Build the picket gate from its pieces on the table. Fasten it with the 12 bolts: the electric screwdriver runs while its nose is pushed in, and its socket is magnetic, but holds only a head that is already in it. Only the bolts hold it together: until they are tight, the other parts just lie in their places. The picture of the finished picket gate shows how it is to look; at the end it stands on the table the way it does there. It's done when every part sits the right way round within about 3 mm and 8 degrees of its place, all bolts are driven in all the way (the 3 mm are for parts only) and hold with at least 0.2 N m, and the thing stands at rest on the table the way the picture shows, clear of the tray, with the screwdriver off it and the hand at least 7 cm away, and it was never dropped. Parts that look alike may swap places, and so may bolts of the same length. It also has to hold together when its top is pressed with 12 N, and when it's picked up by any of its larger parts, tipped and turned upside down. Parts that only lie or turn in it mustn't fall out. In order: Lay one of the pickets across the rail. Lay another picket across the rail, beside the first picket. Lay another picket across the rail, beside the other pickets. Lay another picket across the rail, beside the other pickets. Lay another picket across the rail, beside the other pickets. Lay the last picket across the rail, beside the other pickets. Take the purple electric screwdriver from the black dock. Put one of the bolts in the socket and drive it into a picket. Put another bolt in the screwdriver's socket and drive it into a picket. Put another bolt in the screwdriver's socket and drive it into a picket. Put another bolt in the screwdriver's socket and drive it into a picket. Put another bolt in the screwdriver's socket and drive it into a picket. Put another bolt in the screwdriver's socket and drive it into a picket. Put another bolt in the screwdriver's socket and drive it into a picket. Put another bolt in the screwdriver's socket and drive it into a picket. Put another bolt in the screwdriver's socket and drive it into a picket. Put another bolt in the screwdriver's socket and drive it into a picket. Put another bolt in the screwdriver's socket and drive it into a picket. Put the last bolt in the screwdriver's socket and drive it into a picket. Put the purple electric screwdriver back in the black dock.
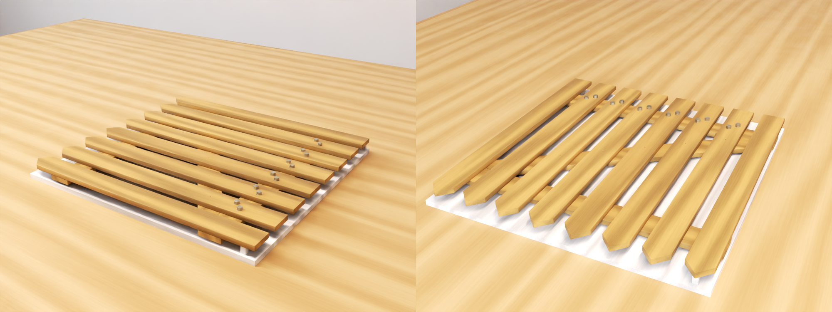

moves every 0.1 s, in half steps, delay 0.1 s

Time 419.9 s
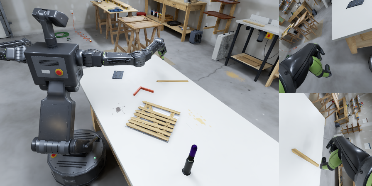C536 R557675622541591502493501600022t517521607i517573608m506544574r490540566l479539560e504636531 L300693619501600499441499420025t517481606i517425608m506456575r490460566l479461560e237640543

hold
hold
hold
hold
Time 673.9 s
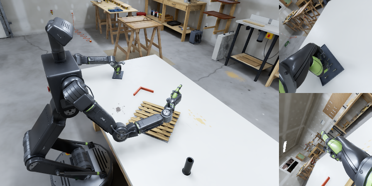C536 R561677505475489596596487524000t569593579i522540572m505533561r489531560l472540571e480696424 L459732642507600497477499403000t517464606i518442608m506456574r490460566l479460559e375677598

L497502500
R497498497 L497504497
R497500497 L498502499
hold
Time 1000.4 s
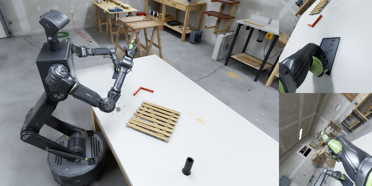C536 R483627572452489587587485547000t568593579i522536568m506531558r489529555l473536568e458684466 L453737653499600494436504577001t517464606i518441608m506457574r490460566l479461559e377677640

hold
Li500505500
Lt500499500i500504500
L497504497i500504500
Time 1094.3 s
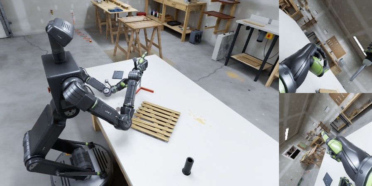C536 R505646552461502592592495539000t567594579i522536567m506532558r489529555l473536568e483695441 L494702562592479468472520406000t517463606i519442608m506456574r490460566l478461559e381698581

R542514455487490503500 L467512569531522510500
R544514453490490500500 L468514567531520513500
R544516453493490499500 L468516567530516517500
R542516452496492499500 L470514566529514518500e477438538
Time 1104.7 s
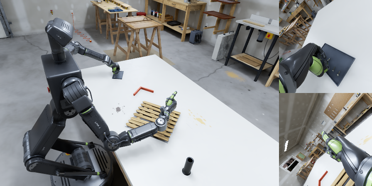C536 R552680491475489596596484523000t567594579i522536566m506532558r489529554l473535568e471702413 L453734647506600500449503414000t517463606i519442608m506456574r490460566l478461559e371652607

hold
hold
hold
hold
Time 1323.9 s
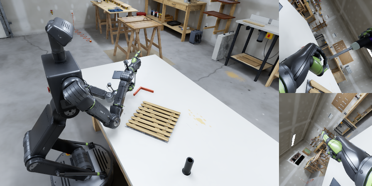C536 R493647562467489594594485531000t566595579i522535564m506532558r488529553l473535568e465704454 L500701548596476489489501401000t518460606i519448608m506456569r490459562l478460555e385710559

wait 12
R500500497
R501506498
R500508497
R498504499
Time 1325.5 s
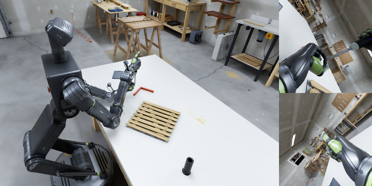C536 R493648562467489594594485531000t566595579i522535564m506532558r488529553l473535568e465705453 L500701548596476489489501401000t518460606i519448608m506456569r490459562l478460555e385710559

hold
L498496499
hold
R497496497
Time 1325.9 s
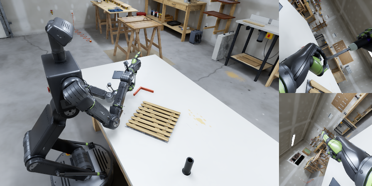C536 R493648562467489594594485531000t566595579i522535564m506532558r488529553l473535568e464705453 L500701548596476489489501401000t518461606i519448608m506456569r490459562l478460555e385710559

R497492497
R497488497
R500484497
R500482497
R498484499
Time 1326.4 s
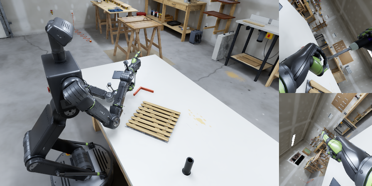C536 R493647562467489594594485531000t566595579i522535564m506532558r488529553l473535568e465704454 L500701548596476489489501401000t518461606i519448608m506456569r490459562l478460555e385710559

hold
hold
hold
hold
hold
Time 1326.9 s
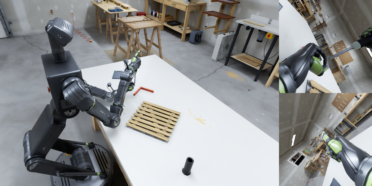C536 R493645562467489594594485531000t566595579i522535564m506532558r488529553l473535568e465704455 L500701548596476489489501401000t518460605i519448608m506456569r490459562l478460555e385710559

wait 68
R498496496
R498490496 Lt500501500i500500499m500500501r500500501l500501501
R499484494 Lt500504501i500496500m500500502r500500502l501501503
R502480488496498502500e525488492 L498498499502502501500t500506501i499492500r500501503l501502503
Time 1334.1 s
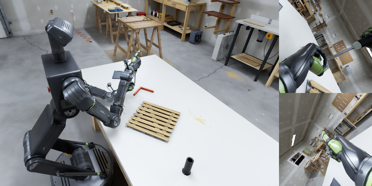C536 R493645562467489594594485531000t566595579i522535564m506532558r488529553l473535568e465704455 L500701548596476489489501401000t518460605i519448607m507456569r490459562l478460556e385710559

R502482478492494504500 L494496501502504504500t500503501i499495501m500500502r500501503
R505490465488490505500e558476454 L489494504504510508500t500504500i499495500m500500502r500500502l500500502
R508500455485488509500e562474437 L484494507507518514500m500500502
R509508448485486509500 L480492512510524519500m500500502r500500501
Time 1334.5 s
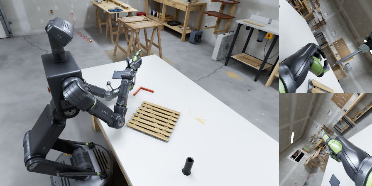C536 R494643557463493593593490537000t566595579i522535564m506532558r488529553l473535568e472701450 L499700549597480483483502401002t518465606i518441608m507456572r490460565l479461559e383709561

R508510447486486504500 L476488514512526520500m500500502
R507510444489486501500 L475488515513528519500
R507514441491484498500e537466411 L476490514513530519500
R504516441495486496500 L476490514513530519500
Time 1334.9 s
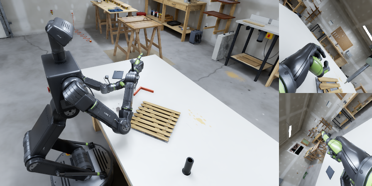C536 R496646544452500588588497548000t566595579i522535564m506532558r488529553l473535568e484694430 L493699552592499461461507408004t518467606i518439608m507456574r490460566l479461560e373699579

R503518440498488493500 L475490515514530517500
R499520442502488491500 L470490517516532515500
R497520443505490488500 L469490519517532514500
R496524445507494488500 L469488522518530510500
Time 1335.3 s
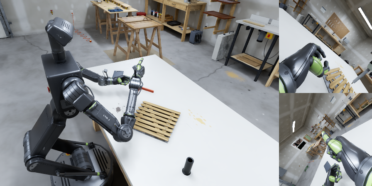C536 R496650533446502584584493554000t566595579i522535564m506532558r488529553l473535568e485690417 L488698554582513444442510419004t518467606i518439608m507456574r490460566l479461560e368688589

R494526444509498489500e488476423 L469488522521530506500
R492526444508502491500 L468488523523530503500
R492526444506504492500 L467488522524528502500
R489526447507506495500 L467492522526526500500
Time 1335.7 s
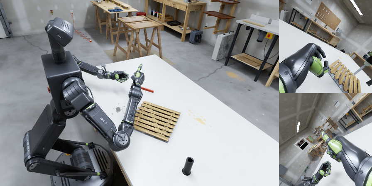C536 R495657519447500585583483553000t566595579i522535564m506532558r488529553l473535568e481685396 L480697559565528429424520438004t518467606i518439608m507456574r490460566l479461560e358677595

R488524451508508496500 L468494523526522500500
R485524452507510498500 L466496526527518502500
R487526450506512499500 L466488526530518498500
R485530449506516502500 L466490526533518498500
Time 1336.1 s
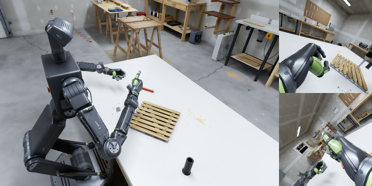C536 R493663509454496589587479545000t566595579i522535564m506532558r488529553l473535568e468689387 L473696564554543428416531456004t518467606i518439608m507456574r490460566l479461560e351682589

R482530449505518504500 L465490523533516501500
R482530449505518507500 L467490525533516504500
R482528449505518507500 L468490523535514505500
R484528456503518505500 L470490524535514508500
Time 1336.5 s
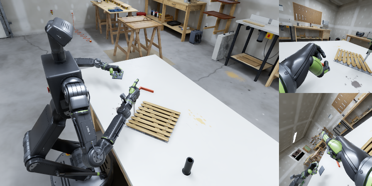C536 R491669499465492593593482533000t566595579i522535564m506532558r488529553l473535568e454694382 L466695569546559434411537472004t518467606i518439608m507456574r490460566l479461560e348678591

R488526464502514504500 L471490523534512509500e490436528
R492522475502510504500 L474492522534510512500
R496514486 L475492521533510514500
R498506496 L475492521533510514500
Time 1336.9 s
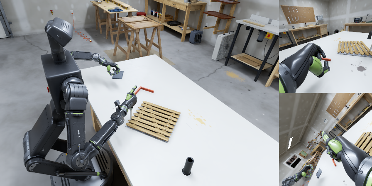C536 R489674493475489596596484523000t566595579i522535564m506532558r488529553l473535568e434700382 L459694575535578448407535489004t518467606i518439608m507456574r490460566l479461560e345665596

R501504498 L476494519533508517500
R501504498 L476492519533508517500
L478492521532508518500
R500502500 L476496519532506518500
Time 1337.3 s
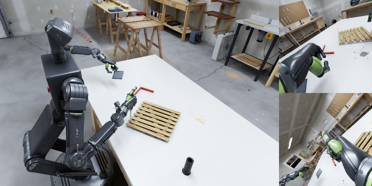C536 R489675492474489596596484524000t566595579i522535564m506532558r488529553l473535568e430701384 L453694581520593469403523504004t518467606i518439608m507456574r490460566l479461560e344652600

R500502500 L476496519533506519500
L478496518530504520500
R501500498 L479496516528504520500
R501502498 L483496514524502517500
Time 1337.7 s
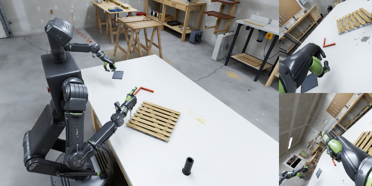C536 R489676492474489596596484524000t566595579i522535564m506532558r488529553l473535568e430702385 L447694586506599490401507510004t518467606i518439608m507456574r490460566l479461560e345650601

L490496510518502512500
L493498505511500506500
hold
hold
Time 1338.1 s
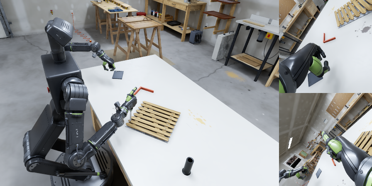C536 R489676493474489596596484524000t566595579i522535564m506532558r488529553l473535568e430702385 L445693588500600499401500511004t518467606i518439608m507456574r490460566l479461560e347651601

hold
hold
hold
hold
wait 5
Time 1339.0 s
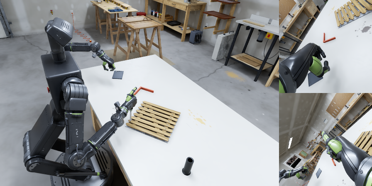C536 R489676492474489596596484524000t566595579i522535564m506532558r488529553l473535568e430702385 L445693588500600499401500511004t518467606i518439608m507456574r490460566l479461560e346651601

hold
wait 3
R500500497
R498500496
R498502493
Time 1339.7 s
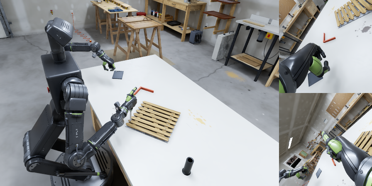C536 R489676492474489596596484524000t566595579i522535564m506532558r488529553l473535568e430702385 L445693588500600499401500511004t518467606i518439608m507456574r490460566l479461560e346651601

R498504496
R500506497
R500508500
R500508500
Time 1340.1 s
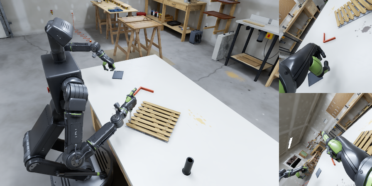C536 R489678492474489596596484524000t566595579i522535564m506532558r488529553l473535568e427703386 L445693588500600499401500511004t518467606i518439608m507456574r490460566l479461560e346651601

R502504501
R503500503
R505498504
R505498504
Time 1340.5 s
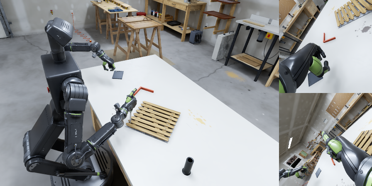C536 R489678493474489596596484524000t566595579i522535564m506532558r488529553l473535568e427704387 L445693588500600499401500511004t518467606i518439608m507456574r490460566l479461560e346651601

R503498503
R503498503
hold
hold
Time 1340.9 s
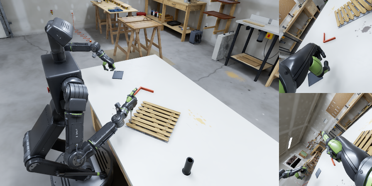C536 R490678494474489596596484524000t566595579i522535564m506532558r488529553l473535568e428704387 L445693588500600499401500511004t518467606i518439608m507456574r490460566l479461560e346651601

hold
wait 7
R500498497
R502494494
R509488492
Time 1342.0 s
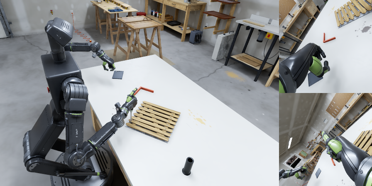C536 R490678493474489596596484524000t566595579i522535564m506532558r488529553l473535568e429704387 L445693588500600499401500511004t518467606i518439608m507456574r490460566l479461560e346651601

R530486486
R553486476
R576490467
R593494460
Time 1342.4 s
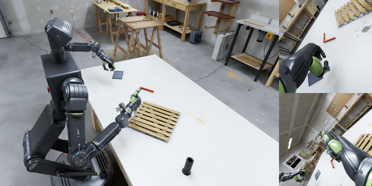C536 R500675489474489596596484524000t566595579i522535564m506532558r488529553l473535568e435703387 L445693588500600499401500511004t518467606i518439608m507456574r490460566l479461560e346651601

R600496457e555498512
R602496457
R601496459498502499500
R600496457
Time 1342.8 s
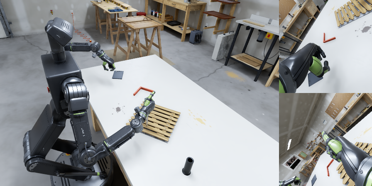C536 R522675480474489596596484524000t566595579i522535564m506532558r488529553l473535568e448703391 L445693588500600499401500511004t518467606i518439608m507456574r490460566l479461560e346651601

R595498456
R591498458
R572498466
R550498477
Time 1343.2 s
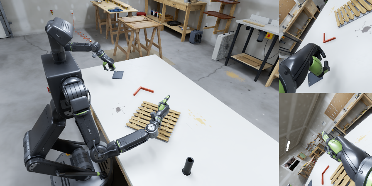C536 R541675472475489596596484523000t566595579i522535564m506532558r488529553l473535568e460701396 L446694588500600499401500511004t518467606i518439608m507456574r490460566l479461560e346651601

R526500487
R507500495
R498500499
R497500500
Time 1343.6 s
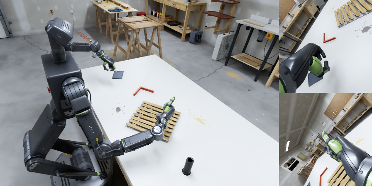C536 R545676470475489596596484523000t566595579i522535564m506532558r488529553l473535568e463700397 L446694588500600499401500511004t518467606i518439608m507456574r490460566l479461560e346651601

R497502500
hold
R498498499
hold
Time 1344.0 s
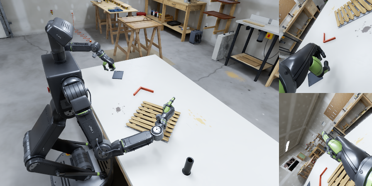C536 R545676470475489596596484523000t566595579i522535564m506532558r488529553l473535568e462700397 L445694588500600499401500511004t518467606i518439608m507456574r490460566l479461560e346651601

hold
hold
hold
hold
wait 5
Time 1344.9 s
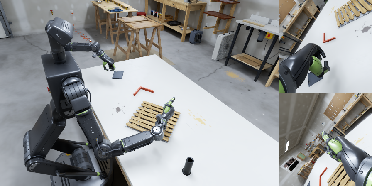C536 R545676470475489596596484523000t566595579i522535564m506532558r488529553l473535568e462700397 L445694588500600499401500511004t518467606i518439608m507456574r490460566l479461560e346651601

hold
hold
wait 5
R497498497
R494500498
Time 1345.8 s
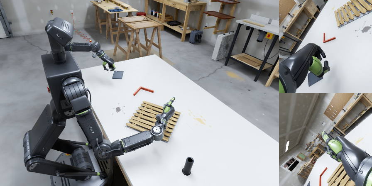C536 R545676470475489596596484523000t566595579i522535564m506532558r488529553l473535568e462700397 L445694588500600499401500511004t518467606i518439608m507456574r490460566l479461560e346651601

R494502498
R496500499
Re501496493
hold
